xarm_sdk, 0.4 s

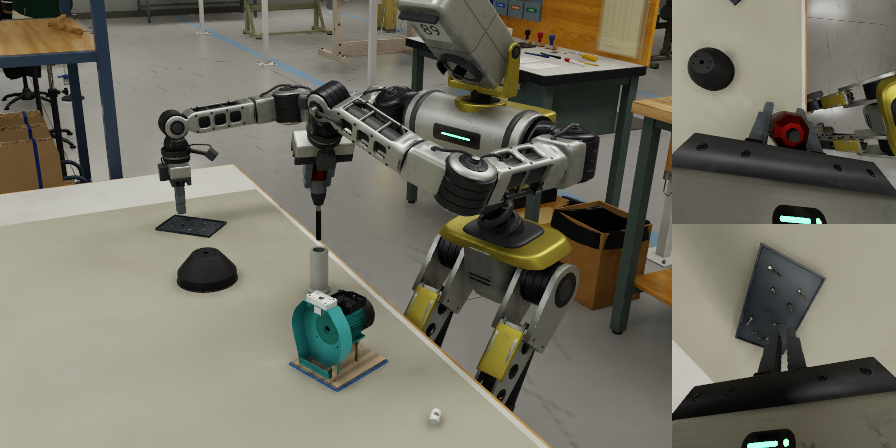R 394 -607 59, -1 0 -100, 39 92 0, 9. L 352 -148 239, -24 -44 -87, -88 48 0, 30. Base. Camera 1278 920 724, -62 -68 -38, -74 67 1
right.set_servo_cartesian([394.4, -607.5, 59.0, 180.0, -0.6, 156.8])
right.set_gripper_position(71)
left.set_servo_cartesian([351.5, -147.6, 238.9, 179.9, -30.1, -118.7])
left.set_gripper_position(233)
base.move(0.0, 0.0, 0.0)

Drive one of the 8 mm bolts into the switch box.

right.set_servo_cartesian([383.9, -612.9, 56.4, 180.2, -0.1, 129.7])
right.set_gripper_position(74)
left.set_servo_cartesian([351.6, -147.6, 239.8, 180.0, -30.1, -118.6])
left.set_gripper_position(156)
base.move(-0.2, 0.0, 0.0)
